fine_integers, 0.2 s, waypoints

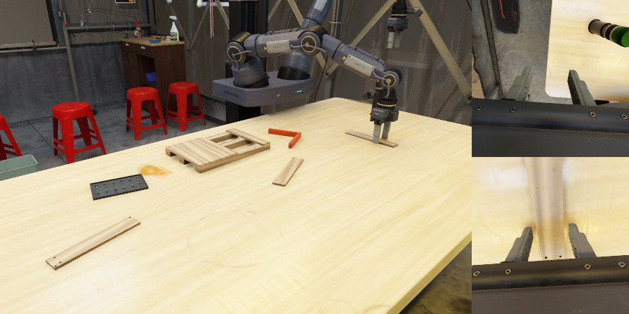R 657 -14 15, 0 0 -100, -1 100 0, 52. L 400 452 301, -1 0 -100, 0 -100 0, 52. Base. Camera 1283 -1217 477, -71 58 -40, 63 78 0
65653,-1406,1539,93,-31397,-54,5160,40031,45191,30061,-31408,-72,121,5155,0,0,0

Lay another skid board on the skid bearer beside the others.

65609,-1366,1560,-117,-31408,93,3567,40100,45120,30104,-31406,-127,92,5155,30,85,-1
